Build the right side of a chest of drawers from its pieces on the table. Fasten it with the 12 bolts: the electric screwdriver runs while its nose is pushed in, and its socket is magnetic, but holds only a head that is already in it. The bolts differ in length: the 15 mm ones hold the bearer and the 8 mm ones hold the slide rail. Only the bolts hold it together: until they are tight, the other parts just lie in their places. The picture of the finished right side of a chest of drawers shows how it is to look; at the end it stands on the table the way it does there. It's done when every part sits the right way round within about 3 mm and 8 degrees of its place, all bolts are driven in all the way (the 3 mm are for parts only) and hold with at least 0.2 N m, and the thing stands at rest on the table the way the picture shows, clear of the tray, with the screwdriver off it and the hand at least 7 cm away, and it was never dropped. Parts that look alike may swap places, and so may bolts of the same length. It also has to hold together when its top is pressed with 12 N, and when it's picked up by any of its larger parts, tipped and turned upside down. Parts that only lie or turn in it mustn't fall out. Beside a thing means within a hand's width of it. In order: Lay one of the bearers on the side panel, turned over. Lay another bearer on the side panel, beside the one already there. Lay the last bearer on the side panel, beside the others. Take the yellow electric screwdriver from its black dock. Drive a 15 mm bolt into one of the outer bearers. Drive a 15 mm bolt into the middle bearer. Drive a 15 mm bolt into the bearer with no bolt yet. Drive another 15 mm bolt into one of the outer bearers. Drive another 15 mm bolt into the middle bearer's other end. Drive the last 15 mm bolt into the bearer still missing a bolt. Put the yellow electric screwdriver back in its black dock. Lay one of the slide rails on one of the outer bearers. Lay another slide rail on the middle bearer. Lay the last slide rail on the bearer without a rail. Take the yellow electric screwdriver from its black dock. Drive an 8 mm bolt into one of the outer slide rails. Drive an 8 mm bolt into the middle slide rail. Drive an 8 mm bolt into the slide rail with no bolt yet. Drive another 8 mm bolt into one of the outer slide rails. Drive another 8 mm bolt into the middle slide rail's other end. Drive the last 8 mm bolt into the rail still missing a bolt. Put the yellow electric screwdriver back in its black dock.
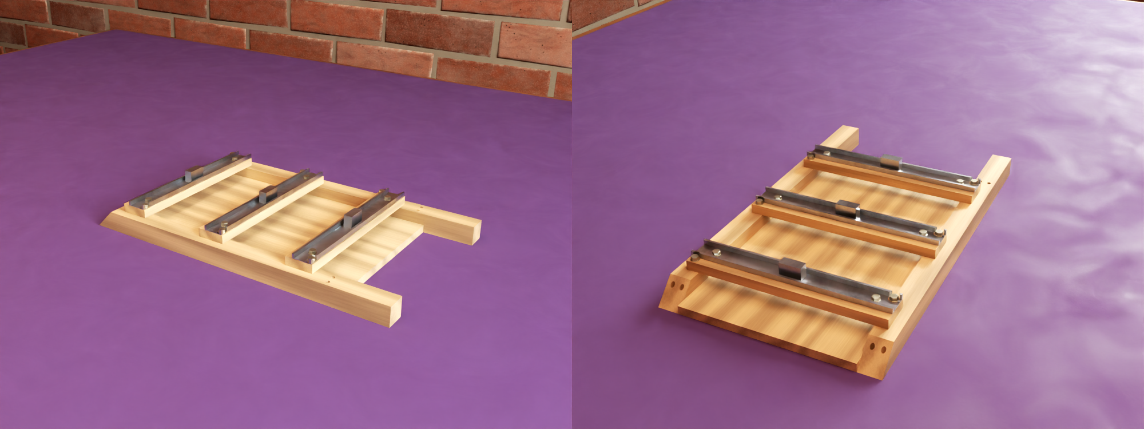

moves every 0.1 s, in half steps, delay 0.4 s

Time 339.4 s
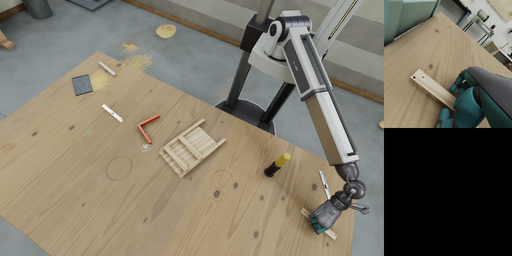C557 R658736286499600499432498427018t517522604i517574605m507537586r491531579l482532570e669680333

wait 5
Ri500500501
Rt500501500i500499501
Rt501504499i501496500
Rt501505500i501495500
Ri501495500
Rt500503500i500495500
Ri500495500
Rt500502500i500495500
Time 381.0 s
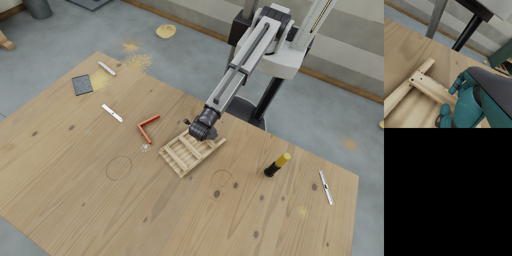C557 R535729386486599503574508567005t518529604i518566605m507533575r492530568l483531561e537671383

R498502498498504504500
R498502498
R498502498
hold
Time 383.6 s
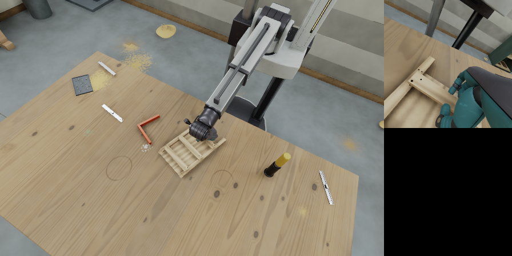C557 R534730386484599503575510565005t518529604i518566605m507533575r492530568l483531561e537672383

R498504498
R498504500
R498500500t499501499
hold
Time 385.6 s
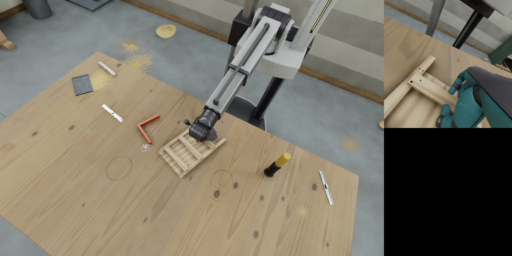C557 R534731386484599504575510565006t517529604i518567605m507533575r492530568l483531561e537673383

R500504500m500501506r500501503l500500502
Rm500502508r499501506
R498502500m499502508r499501507l500500505
R498502500m499502505l499502507
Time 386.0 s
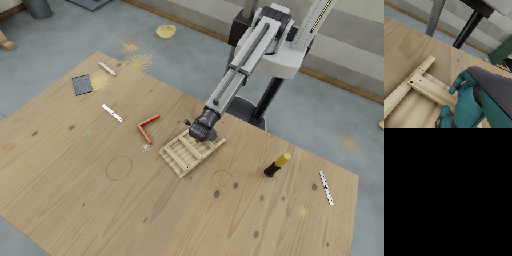C557 R534731386484599504575510565008t517527604i518568605m507533575r492530569l483531561e537673383

R500502500t500503500i500497500m500502504r500501504l499502507
R500502500t500502499i500498499m500501502
Rt500504499i500496498m500499498r500500498l501500499
Rm500498496r500499496l501499496
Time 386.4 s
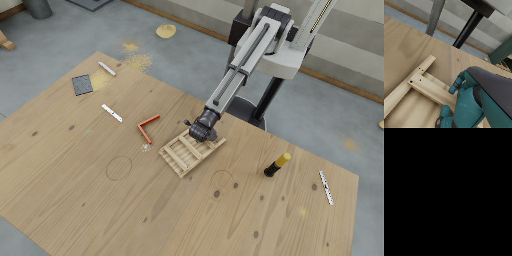C557 R534731386484599504575510565010t517527604i518568605m506535584r492531575l483530565e537673383

Rm500498496
Rm500498496r500499496l501499496
Rt500503499i500498500m500498496r500499496l501500496
Rm500499496r500499496l501500497
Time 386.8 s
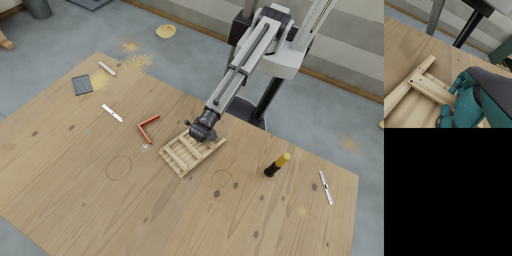C557 R534732386484599504575510565007t517529604i518566604m506535584r492531576l482532568e537673383

Rm500500497r500499496l501500498
Ri500497499m500500497r500500496
hold
Rm500500498
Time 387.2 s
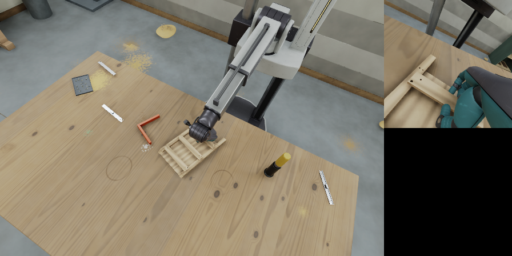C557 R534732386484599504575510565005t517529604i518565605m506533579r492530571l483531563e537673383

hold
Rt500503499
hold
hold
hold
hold
Ri500498499
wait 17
Rt501504498
hold
hold
hold
hold
hold
hold
hold
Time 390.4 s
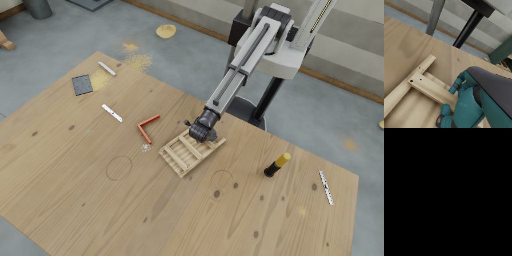C557 R534732386484599504575510565005t518529604i518566605m506533575r492530569l483531561e537673383

hold
hold
hold
hold
hold
Ri500498500
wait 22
Rt500503498
hold
hold
hold
hold
hold
hold
hold
hold
hold
hold
Rl501500500
Rt500504499i500496498
hold
hold
hold
Ri500498500
Rt500505498
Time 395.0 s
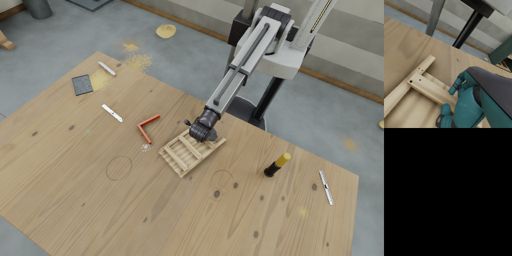C557 R535731386484599504575510565004t517529604i518564604m507533576r492530568l483531561e537673383

hold
hold
hold
hold
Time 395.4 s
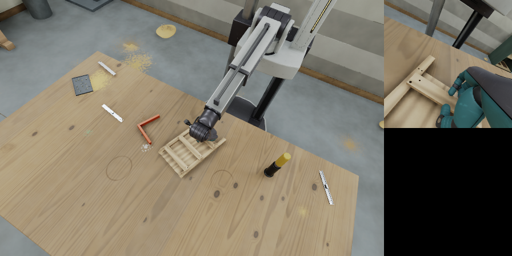C557 R535731386484599504575510565004t517530604i518563604m507533576r492530568l483531561e537673383

hold
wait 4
Rl501500501
hold
hold
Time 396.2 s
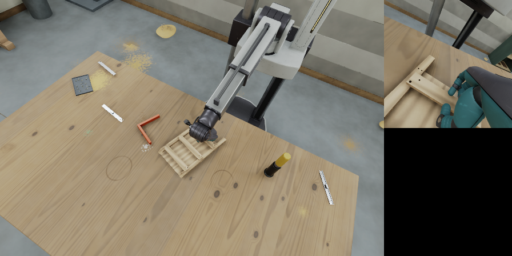C557 R535731386484599504575510565003t517530604i518564604m507533576r492530568l483531561e537673383

hold
Rm500500501
Rt500504499r499500500
Rm500500501l501501501
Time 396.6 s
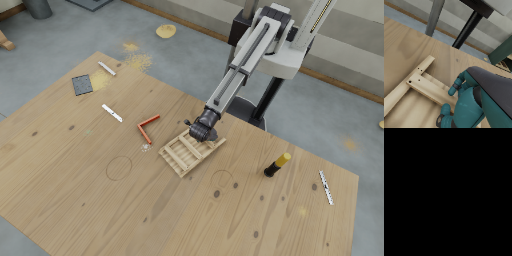C557 R535731386484599504575510565003t517530604i518563604m507533576r492530568l483530562e537673383

Rm499500501r500500501l501501502
Ri500499500m499500501r500500501
Rm499500501r500500501
Rt500503498m500500501l501500502
R498508502m500500502r500500501
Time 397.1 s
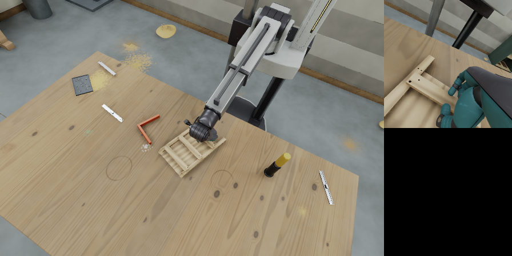C557 R535731386484599504575510565003t517530605i518563604m507533577r492530569l483531562e537673383

R498508502t500504498i500497499m500500501
Rt500505498m500500499r499500498l501500499
Rm500500497
R496508502r500500497l501500498
Ri500498500
Rm499499498r500500498
R496510500
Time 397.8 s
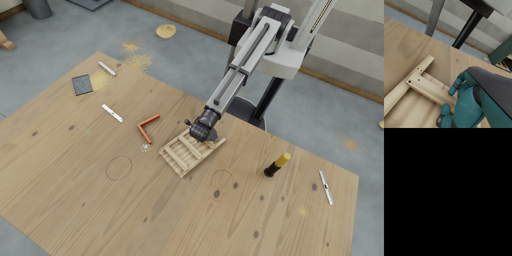C557 R535731386484599504575510565003t517530604i518563603m507534579r492530570l483531564e537673383

Rt500504498m500499500
R496510500t500503499i500499500m500500501r499500500l500500501
R498510500m500500502r500500501
Rl501501502
Ri500497500r500500501
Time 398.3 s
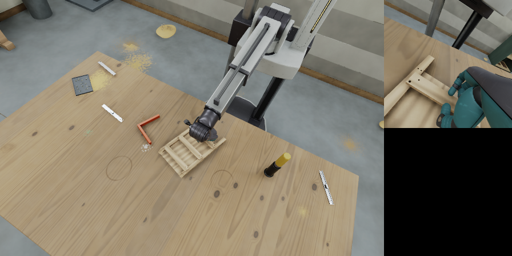C557 R535730385484599504575509565003t517531604i518563604m507533576r492530568l483531562e537673382

Rm499500499l501501500
R494508504r499500499
R492510504i500498500
Ri500499500
Rt500503499m500500501r500500501l501500502
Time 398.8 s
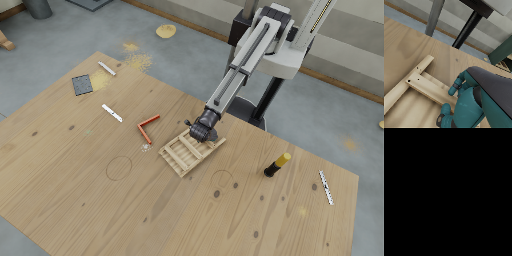C557 R535730385484599504575509565003t517530604i518563604m507534578r492530570l483531563e537672382

Ri500499500m500500502
Rm500500503r500500502l500500503
Ri500498500
Rt500504498i500497499m499500500r500500499l501500500
Rt501504499m500500498r500500498
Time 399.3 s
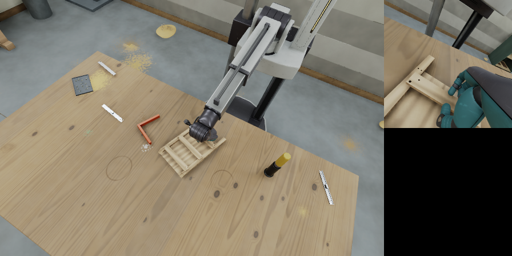C557 R535731386484599504575510565003t517531605i518564604m507534578r492529571l483531564e537673383

Ri501496499m500500497r500500497l501500498
Rt501502499i501497499m500500499r500500499l500500499
R498502500t500501500i500499500m500500501r500500501l500500501
Rt500499500i500501500m500500502
Rt499498500i499502500m500500502r500500502l500500502
Rt500497500
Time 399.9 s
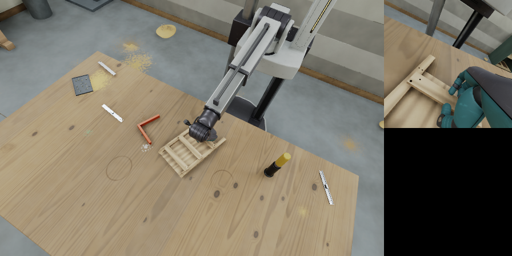C557 R534731386484599504575510565003t517531604i518565605m507534578r492529570l483531563e537673383

Ri500502500
Rt500496500i499505500m500501503r500501503l500501503
Rt500493501i499508500m500502505r499501504l500501504
Rt499491502i498510500m500502505r499501504
Rr500501503l500501503
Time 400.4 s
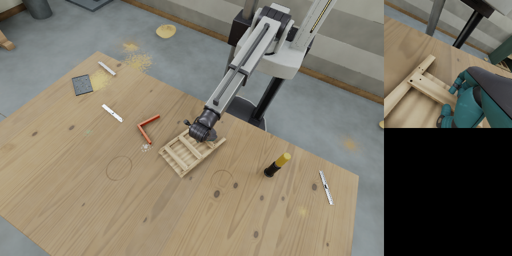C557 R534731386484599504575510565007t517529604i518566605m507534580r492529572l483531565e537673383

Rm500501502r500501502
R500488500
R498466502i500501500
R498450502t500499500
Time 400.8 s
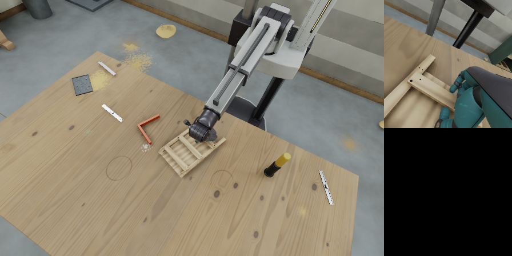C557 R534731386484599504575510565020t516521605i517576605m507536585r491531576l483532569e537673383

R500444502
R500456500
R500480500
hold
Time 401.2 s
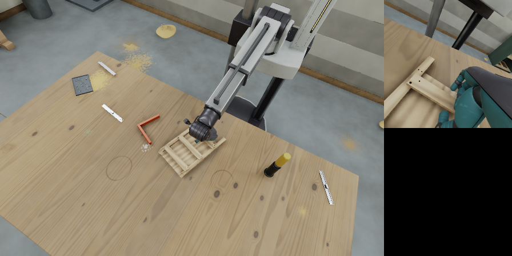C557 R534727386484599504575510565024t516519606i516578605m507536586r491531578l483533570e537668383

hold
hold
R498500500
hold
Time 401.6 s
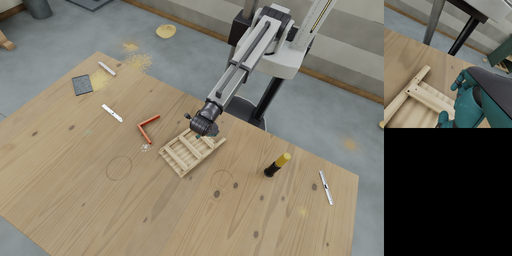C557 R534719386484599504575510565024t516518606i516578605m507536586r491531578l483533570e537663383

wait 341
Ri500500501
Rt501497504i500504507m499503507r500500502l500500501
Rt503489511i501513513m498513522r499507519l499502509
Rt501480514i502521512m497541534r497530539l496513525
Rt498478511i504520507m498562528r496557540l490543533
Rt498483506i504512502m499554515r496565522l490559522
Rr500546504l491553504
Rt500496500m501512499r500522497l497531494
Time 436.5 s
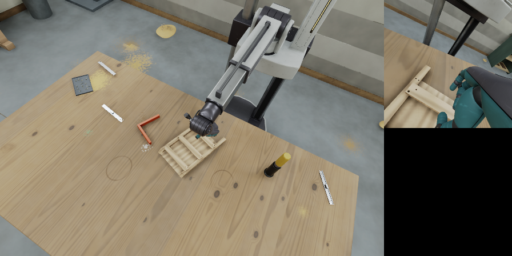C557 R534719386484599504575510565039t518511614i516587615m505543601r491534589l482533576e537663383

Rt499498500r501508498l501513494
Rl502505497
hold
hold
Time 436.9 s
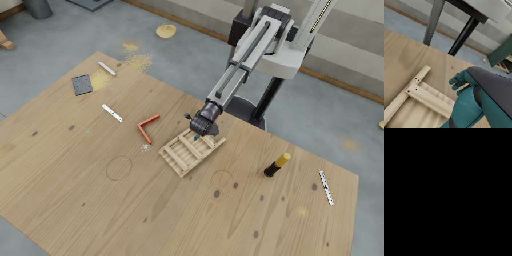C557 R534719386484599504575510565093t516491623i521603619m504603624r487601621l470593603e537663383

hold
hold
hold
hold
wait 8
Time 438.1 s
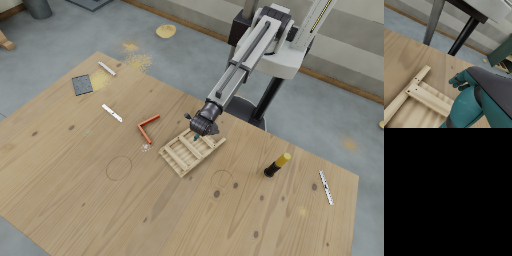C557 R534719386484599504575510565093t515490622i521603619m504605623r488606619l472601599e537663383

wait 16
R500496498500500502500
R503476484499506514500
R506452468498512530500
R513434453497516542500
R517426447497518548500
R522422439493520551500
R528424436491522553500
R536424436487522553500
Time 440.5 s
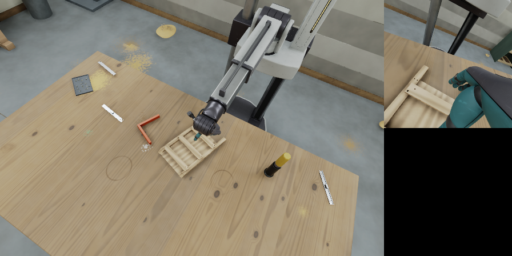C557 R535712382470595504576521561093t515490622i521603619m504605623r488606619l472601598e545654380

R542426437483522551500
R550432437477522547500
R554440437473520546500
R558444432468516542500
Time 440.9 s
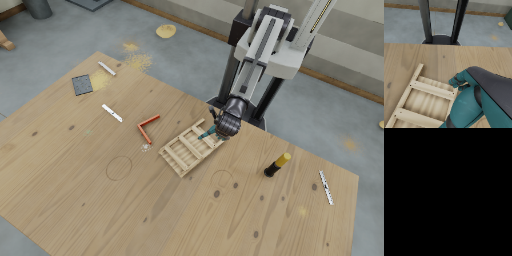C557 R539696369438578507571552548093t515490622i521603619m504605623r488606619l472601598e564641371

R558446430464512538500
R562454428458510533500
R566462428456508531500
R574468433456508527500
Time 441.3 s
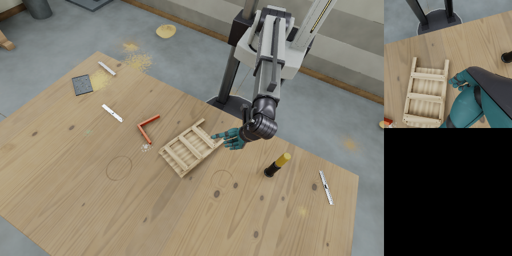C557 R549681355416554507554580526093t515490622i521603619m504605623r488606619l472601598e585632365

R581472443457508525500
R588480459459510522500
R593490472461512520500
R598500490463518518500
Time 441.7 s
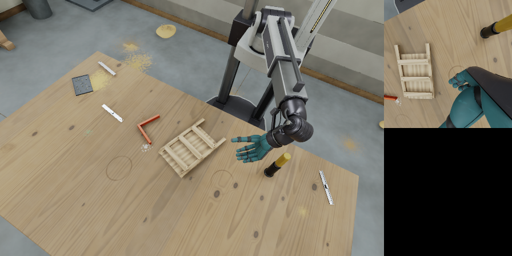C557 R563670340406533502533594495093t515490622i521603619m504605623r488606619l472601598e605629361

R598506502465522516500
R597512508465522516500
R593516508461518514500
R595522508457514515500
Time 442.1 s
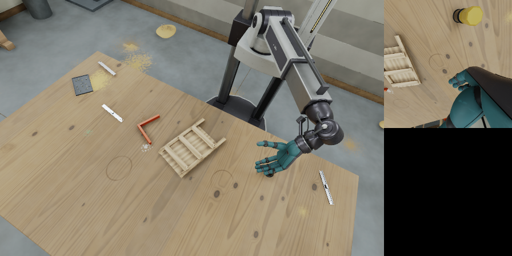C557 R582666332402518503516592465093t515490622i521603619m504605623r488606619l472601598e627632362

R597526506453510513500
R599534506451508511500
R597538508448506509500
R597544510448504507500
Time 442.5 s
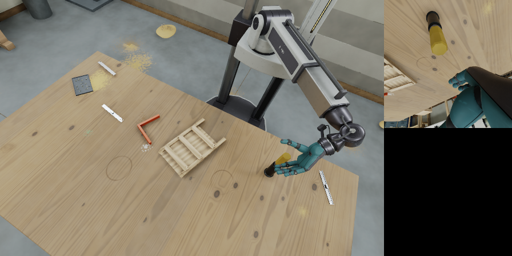C557 R603669334401509514499580440093t515490622i521603619m504605623r488606619l472601598e649640366

R593550512450504505500
R579554515452504503500
R561558518456504503500
R529562516466502502500
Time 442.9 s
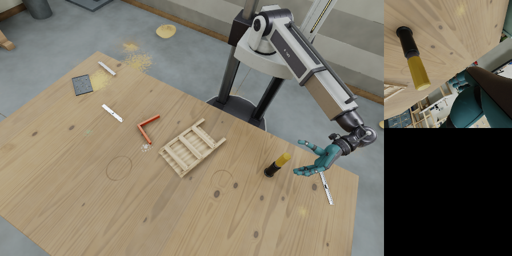C557 R625676336402507517489552415093t515490622i521603619m504605623r488606619l472601598e669653373

R499566510478502501500
R468566502488502501500
R452564495
R446560495
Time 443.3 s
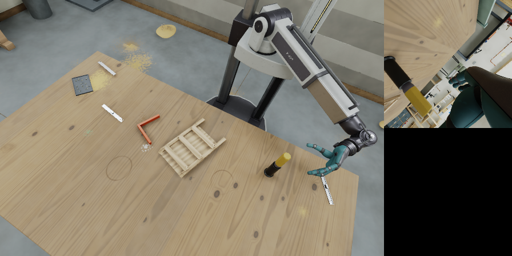C557 R641687339402510516486520403093t515490622i521603619m504605623r488606619l472601598e681669379

R452550497500500498500
R470528498
R488510499
hold
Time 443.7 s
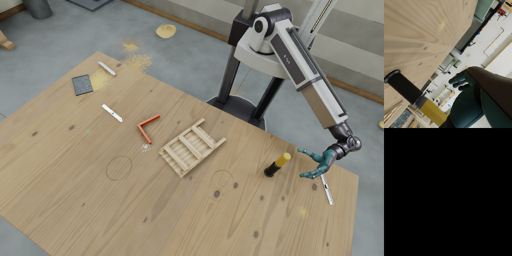C557 R634701340402510517485512402093t515490622i521603619m504605623r488606619l472601598e675682379

hold
hold
hold
hold
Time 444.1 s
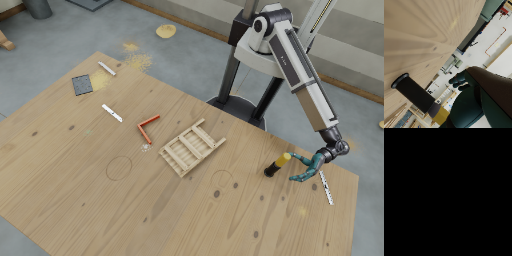C557 R629707340402510517485512402093t515490622i521603619m504605623r488606619l472601598e671685379

hold
hold
hold
hold
hold
hold
hold
hold
hold
hold
hold
R498500498
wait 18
R496500500
R482498503
R462494508
R447496513
R439500514
R439502512
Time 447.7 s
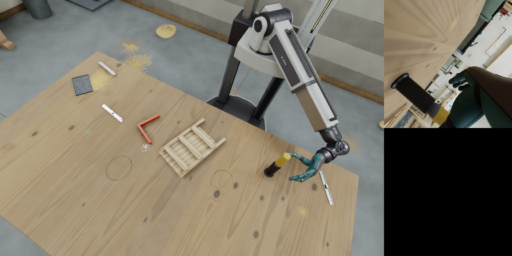C557 R629707340402510517485512402093t515490622i521603619m504605623r488606619l472601598e670685379

R436502510
R440502508
R444500505
R452500505
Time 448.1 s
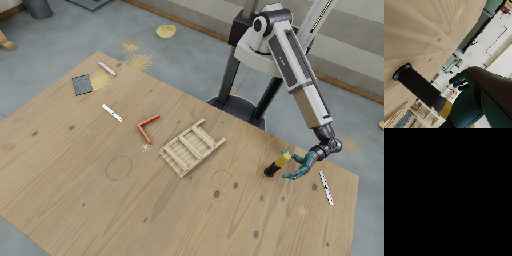C557 R618706342402511517485512402093t515490622i521603619m504605623r488606619l472601598e660684382

R460502506
R474502506
hold
hold
